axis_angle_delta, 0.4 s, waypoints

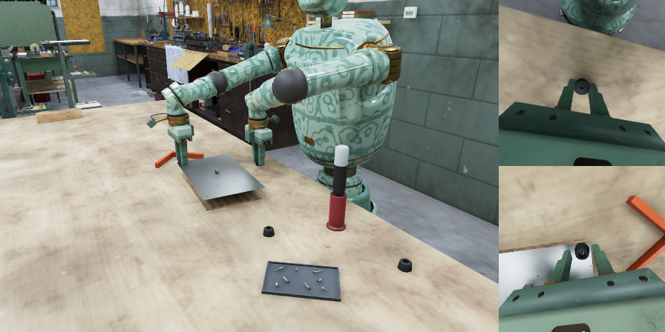R 608 -102 817, -1 0 -100, 0 -100 0, 40. L 352 -33 783, 0 0 -100, 0 100 0, 27. Base. Camera 959 1029 1251, -44 -82 -37, -88 48 -2

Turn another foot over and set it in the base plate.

right position: 0.0 -0.1 0.1; rotation: 0.81 -0.58 -0.06 0.5; gripper: 3.8
left position: 0.2 0.1 4.6; rotation: -0.70 0.08 0.70 11.7; gripper: 2.1
base: 0.0 0.0 0.0
